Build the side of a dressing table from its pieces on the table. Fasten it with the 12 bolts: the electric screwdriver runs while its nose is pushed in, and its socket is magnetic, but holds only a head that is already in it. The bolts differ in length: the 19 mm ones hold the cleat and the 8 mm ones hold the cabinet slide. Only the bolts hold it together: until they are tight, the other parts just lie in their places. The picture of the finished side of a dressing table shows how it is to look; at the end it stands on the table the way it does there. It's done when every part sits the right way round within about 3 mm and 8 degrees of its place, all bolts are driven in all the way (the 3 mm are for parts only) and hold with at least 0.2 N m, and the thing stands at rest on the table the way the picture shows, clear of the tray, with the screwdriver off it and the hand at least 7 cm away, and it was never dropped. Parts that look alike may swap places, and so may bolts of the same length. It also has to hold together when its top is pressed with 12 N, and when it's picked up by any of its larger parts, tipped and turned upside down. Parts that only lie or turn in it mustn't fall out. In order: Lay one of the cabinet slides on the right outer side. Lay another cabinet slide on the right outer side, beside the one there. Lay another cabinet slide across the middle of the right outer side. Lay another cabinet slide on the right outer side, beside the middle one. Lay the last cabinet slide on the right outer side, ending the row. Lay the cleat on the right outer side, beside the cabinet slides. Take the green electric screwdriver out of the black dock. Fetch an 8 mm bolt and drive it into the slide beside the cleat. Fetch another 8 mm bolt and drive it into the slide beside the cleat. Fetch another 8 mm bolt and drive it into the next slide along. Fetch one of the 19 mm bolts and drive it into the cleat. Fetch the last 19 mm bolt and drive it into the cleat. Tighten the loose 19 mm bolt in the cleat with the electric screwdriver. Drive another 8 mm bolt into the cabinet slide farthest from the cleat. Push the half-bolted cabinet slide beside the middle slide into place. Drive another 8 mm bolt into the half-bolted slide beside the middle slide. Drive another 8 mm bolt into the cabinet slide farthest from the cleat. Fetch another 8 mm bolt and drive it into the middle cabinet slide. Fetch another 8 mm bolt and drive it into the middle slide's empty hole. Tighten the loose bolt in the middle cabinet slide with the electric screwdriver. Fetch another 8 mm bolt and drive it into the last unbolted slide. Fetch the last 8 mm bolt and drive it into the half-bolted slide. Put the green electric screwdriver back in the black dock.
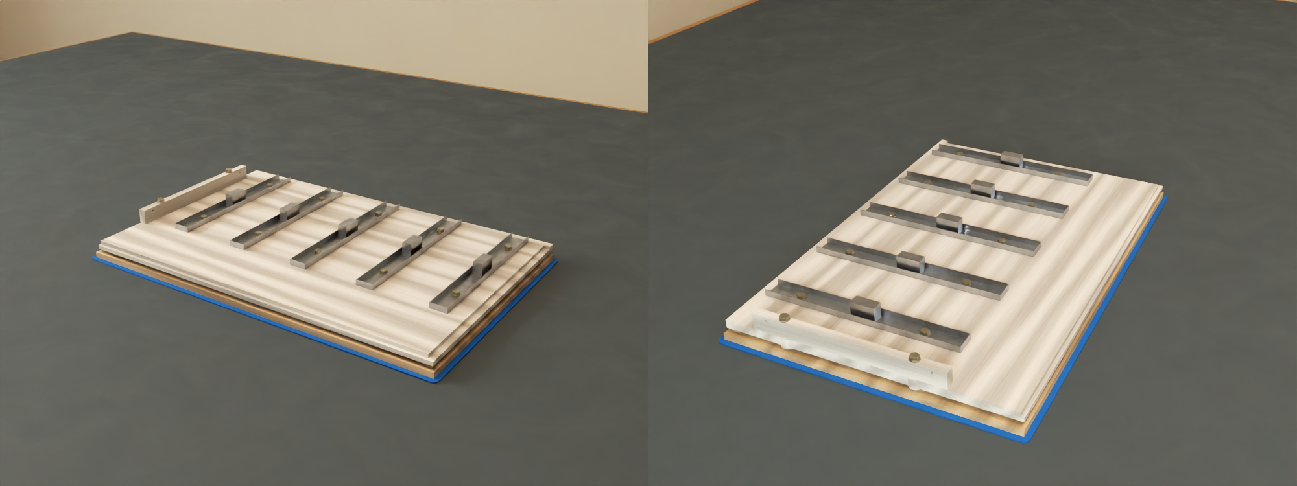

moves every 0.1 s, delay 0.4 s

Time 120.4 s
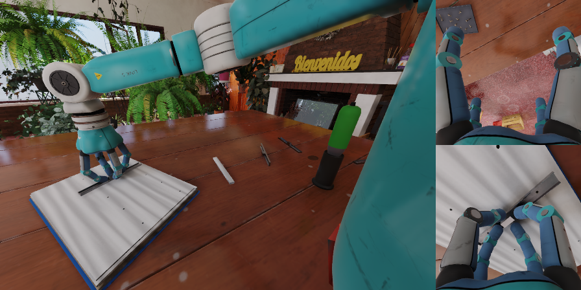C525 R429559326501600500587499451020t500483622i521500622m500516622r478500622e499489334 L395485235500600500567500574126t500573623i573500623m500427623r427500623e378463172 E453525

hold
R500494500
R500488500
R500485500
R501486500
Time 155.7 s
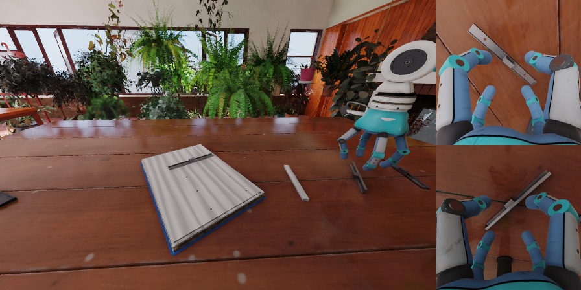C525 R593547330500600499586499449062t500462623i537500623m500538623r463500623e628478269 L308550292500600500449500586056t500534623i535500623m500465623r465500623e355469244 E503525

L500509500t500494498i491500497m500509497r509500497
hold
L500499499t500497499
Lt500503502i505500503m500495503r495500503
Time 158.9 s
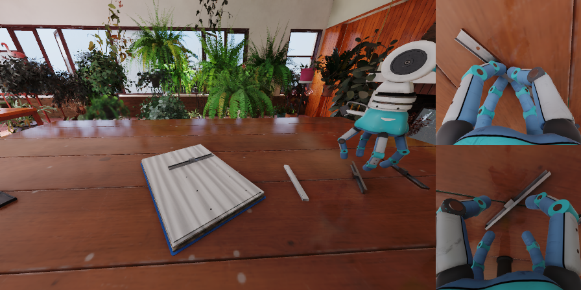C525 R593547330500600499586500449062t500462623i537500623m500538623r463500623e628478269 L308559293500600500449500586003t500507622i513500624m500491623r487500624e355475247 E503525

Lt500498499i487501494r513501493
Li487501494r513501493
Li487501494r513501493
Li487501493m500506497r513501493
Li487501493r513501493
Li487501493r513501493
Li487502493r513502493
Li487502493r513502493
Li487502493r513502493
Li487502493r513502493
Li487502493r513502493
Li487502493r513502493
Li487502494r513502494
Li487502493m500505498r513502493
Li487502493r513502493
Li487502493r514502493
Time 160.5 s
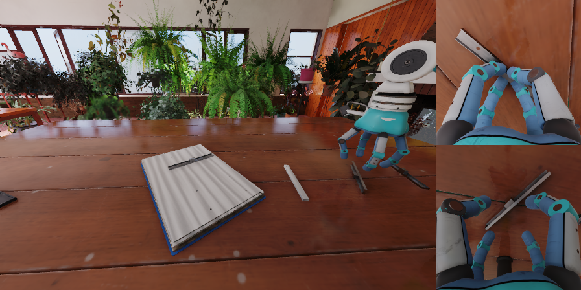C525 R593547330500600499586500449062t500462623i537500623m500538623r463500623e628478269 L308559293500600500449500586004t500507622i513500624m500491623r487500624e355475247 E503525

Li487502493r513502493
Li487502493r513502493
Li487502493r513502493
Li487502493r513502493
Li487502493r513502493
Li487502493r513502493
Li487502493r513502493
Li487502493r513502493
Li487502493r513502493
Li486502493r513502493
Li486502493r513502493
Li487502493r513502493
Li487502493r513502493
Li486502493r513502493
Li486502493r513502493
Li486502493r513502493
Li486502493r513502493
Li486502493r513502493
Li486502493r513502493
Li486502493r513502493
Li486502493r513502493
Li486502493r513502493
Li486502493r513502493
Li486502493r513502493
Li486502493r513502493
Li486502493r513502493
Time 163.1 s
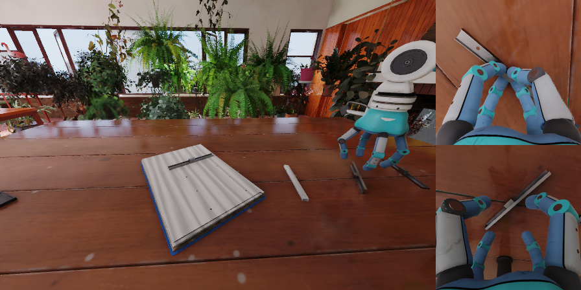C525 R593547330500600499586500449062t500462623i537500623m500538623r463500623e628478269 L308559293500600500449500586004t500507622i513500624m500491623r487500624e355475247 E503525

Li486502493r513502493
Li486502493r513502493
L500496499i486502493r513502493
L500488499i486502493r513502493
L500475500i486502493r513502493
L501463500i486502493r513502493
L509461504500505499500i486502493r513502493
L525468511500514499500i486502493r513502493
L538479516500521500500i486502493r513502493
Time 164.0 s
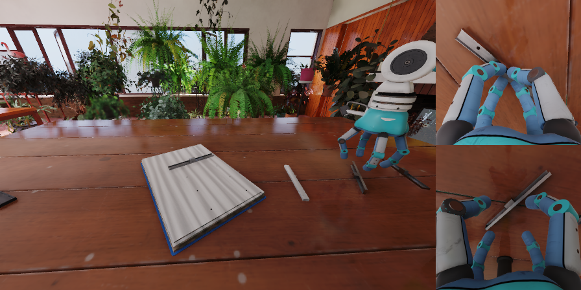C525 R593547330500600499586499449062t500462623i537500623m500538623r463500623e628478268 L308556292500600500449500586003t500507622i513500624m500491623r487500624e355473246 E503525

L546489518500525500500i486502493m500504498r513502493
L549495520500527500500i486502493r513502493
L550497521500527500500i486502493r513502493
L550498520500526499500i486502493r513502493
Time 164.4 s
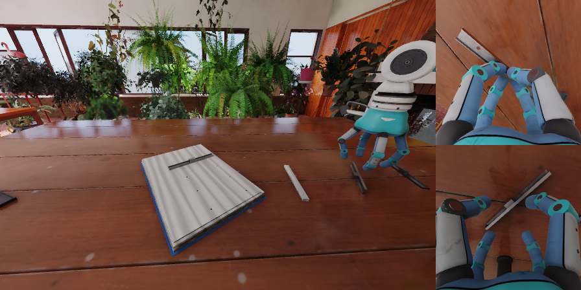C525 R593547330500600499586499449062t500462623i537500623m500538623r463500623e628478269 L316541296500600500462500592003t500507622i513500624m500491623r487500624e355464241 E503525

L550498520500527499500i486502493r513502493
L549498521500527499500i486502493r513502493e503501514
L549498521500527500500i486502493r513502493
L548497521500526500500i486502493r513502493
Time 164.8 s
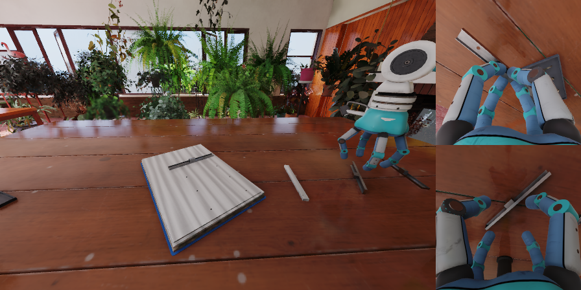C525 R593547330500600499586499449062t500462623i537500623m500538623r463500623e628478269 L337540305500600500501500600003t500507622i513500624m500491623r487500624e355459240 E503525

L549498520500527499500i486502493r513502493
L548497521500527500500i486502493r513502493
L549497521500527500500i486502493r513502493
L549497520501526499500i486502493r513502493
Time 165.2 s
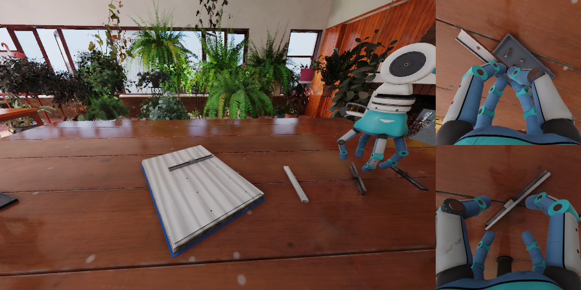C525 R593548330500600499586499449062t500462623i537500623m500538623r463500623e627478269 L359541314500600500542501591003t500507622i513500624m500491623r487500624e356461245 E503525

L550498520501527500500i486502493r513502493
L549498520500527500500i486502493r513502493
L549498521500526500500i486502493r513502493
L549498521500526500500i486502493r513502493
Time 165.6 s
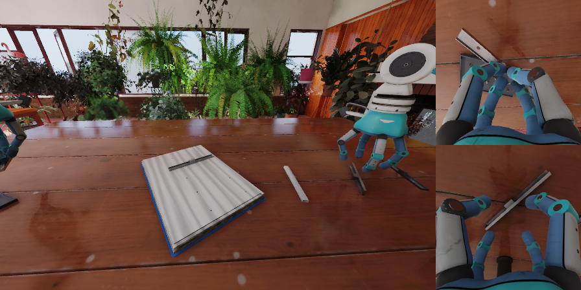C525 R593548330500600499586499449062t500462623i537500623m500538623r463500623e627478269 L381540324500600500575500566003t500507622i513500624m500491623r487500624e360466256 E503525

L549498521500527500500i486502493r513502493e527506533
L549497521500527500500i486502493r513502493
L549497520501527500500i486502493r513502493
L549496520501527499500i486502493r513502493
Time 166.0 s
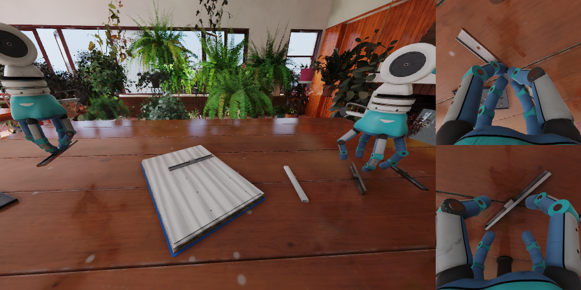C525 R593548330500600499586499449062t500462623i537500623m500538623r463500623e627478268 L402540333500600500595500531003t500507622i513500624m500491623r487500624e367471269 E503525

L548497520500526500500i486502493r513502493
L548498520500526500500i486502493r513502493
L550498520501527500500i486502493r513502493
L549498520501527500500i486502493r513502493
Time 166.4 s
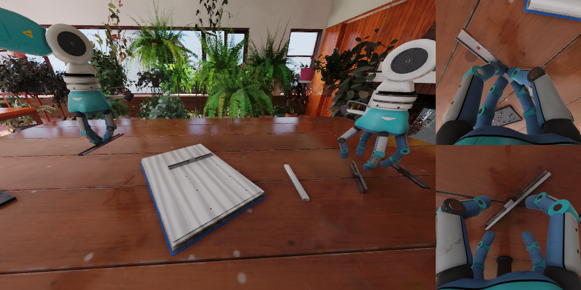C525 R593546330500600499586499449062t500462623i537500623m500538623r463500623e628478268 L424539343500600500599500489003t500507622i513500624m500491623r487500624e380473283 E503525

L548499520500527500500t500497499i486502493r513502494
L546499518500525500500i486502493r513502494
L540498515501522500500i486502493r513502493
L532497512501518500500i486502493r513502493
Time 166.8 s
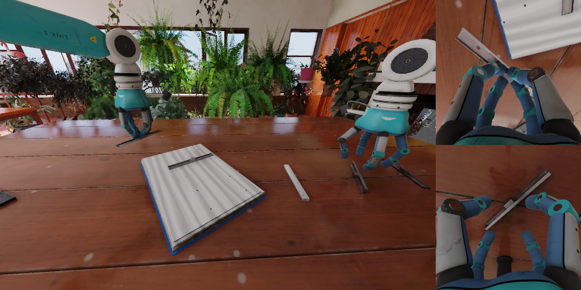C525 R593547330500600500586499449062t500462623i537500623m500538623r463500623e628478268 L446538352500600500587500451003t500507622i513500624m500491623r487500624e398475295 E503525

L523498509501513500500i486502493r513502493
L514499506500508500500i486502493r513502493
Li486502493r513502493
L501498500i486502493r513502493
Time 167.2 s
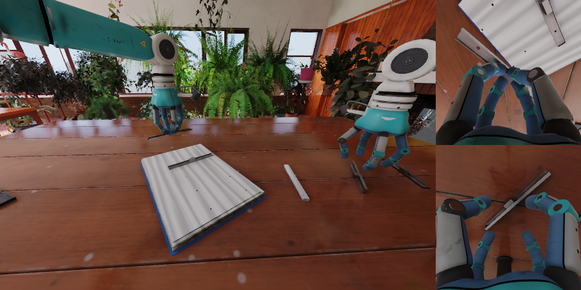C525 R593547330500600499586499449062t500462623i537500623m500538623r463500623e628478268 L464538360500600500564500423003t500507623i513500624m500491623r487500624e420477301 E503525

L500498499i486502493r513502493
Li486502493r513502493
Li486502493r513502493
Li486502493r513502493
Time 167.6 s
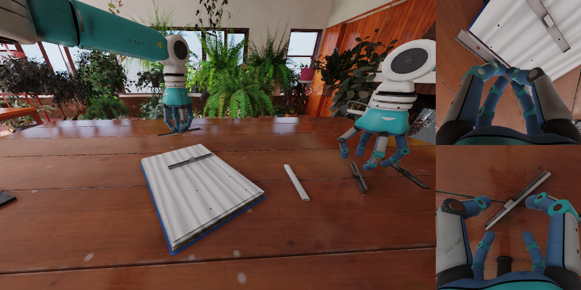C525 R593547330500600499586499449062t500462623i537500623m500538623r463500623e628478268 L470538362499600500556500417003t500507623i513500624m500491623r487500624e431477302 E503525

Li486502493r513502493
Li486502493r513502493
Li486502493r513502493
Li486502493r513502493
Li486502493r513502493
Li486502493r513502493
Li486502493r513502493
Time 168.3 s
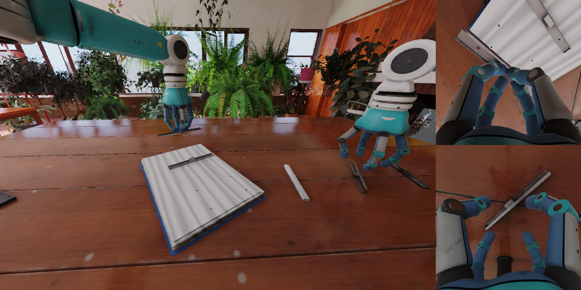C525 R593547330500600499586499449062t500462623i537500623m500538623r463500623e628478268 L470538362499600500556500417003t500507623i513500624m500491623r487500624e431477302 E503525

Li486502493r513502493
Li486502493r513502493
Li486502493r513502493
Li486502493r513502493
Li486502493r513502493
Li486502493r513502493
Li486502493r513502493
Li486502493r513502493
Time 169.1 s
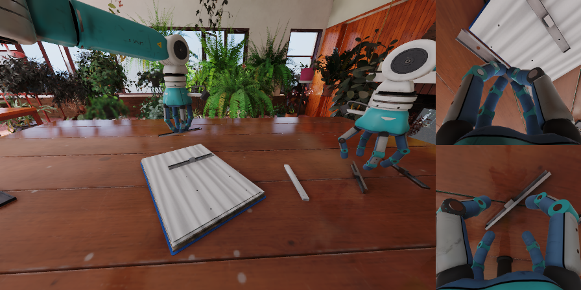C525 R593547330500600499586499449062t500462623i537500623m500538623r463500623e628478268 L470538362499600500556500417003t500507623i513500624m500491623r487500624e431477302 E503525

Li486502493r513502493
Li486502493r513502493
Li486502493r513502493
Li486502493r513502493
Li486502493r513502493
Li486502493r513502493
Li486502493r513502493
Li486502493r513502493
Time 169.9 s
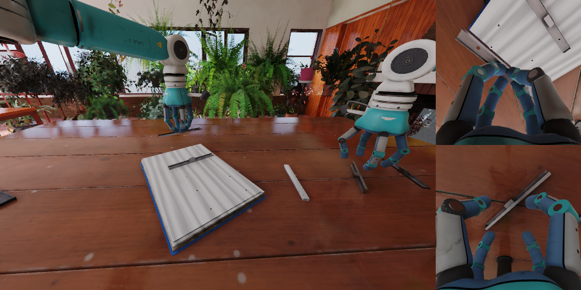C525 R593547330500600499586499449062t500462623i537500623m500538623r463500623e628478268 L470538362499600500556500417003t500507623i513500624m500491623r487500624e431477302 E503525

Li486502493r513502493
Li486502493r513502493
Li486502493m501505498r513502493
Li486502493m501505498r513502493
Li486502493m501505498r513502493
Li486502493r513502494
Li486502493m501504498r513502494
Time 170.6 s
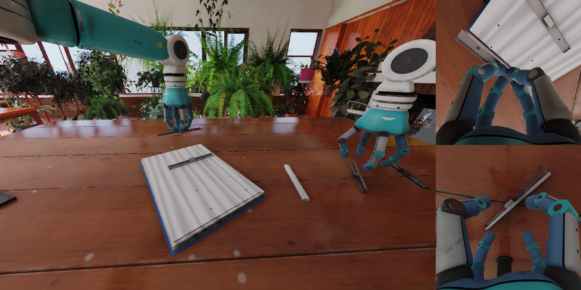C525 R593547330500600499586499449062t500462623i537500623m500538623r463500623e628478268 L470538362499600500556500417003t500507623i513500624m500491623r487500624e431477302 E503525

L501504497i486502493m501504498r513502494
L502511494i486502493m501504498r513502493
L503518491i486502493m501504498r513502493
L504523489i486502493m501504498r513502493
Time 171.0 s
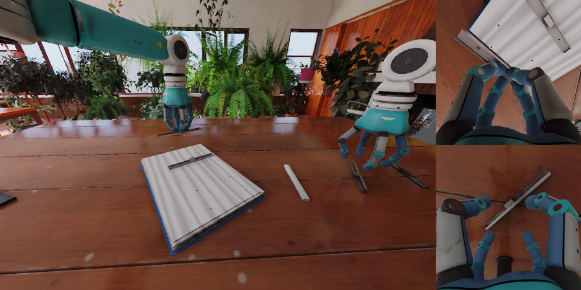C525 R593547330500600499586499449062t500462623i537500623m500538623r463500623e628478268 L470538362499600500556500417003t500507623i513500624m500491623r487500624e431477302 E503525

L504523490i486502493m501504498r513502493
L503517492501500499500i486502493m501504498r513502493
L502512494i486502493m501504498r513502493
L500507497i486502493r513502493
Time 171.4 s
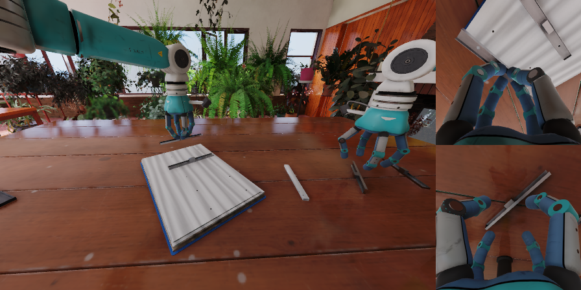C525 R593547330500600499586499449062t500462623i537500623m500538623r463500623e628478268 L471545360500600500556500417003t500507623i513500624m500491623r487500624e430480302 E503525

L500506498i486502493r513502493
L500506499i486502493r513502493
L500504500i486502493r513502493
Lt500498499i486502493m501504498r513502493
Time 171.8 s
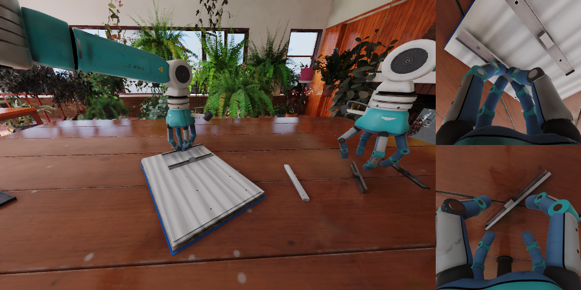C525 R593547330500600499586499449062t500462623i537500623m500538623r463500623e628478268 L472552357500600500556500417003t500507623i513500624m500491623r487500624e428484301 E503525

Li486502493m501504498r513502493
Li486502493m501504498r513502493
Li486502493m501504498r513502493
Li486502493m501504498r513502493
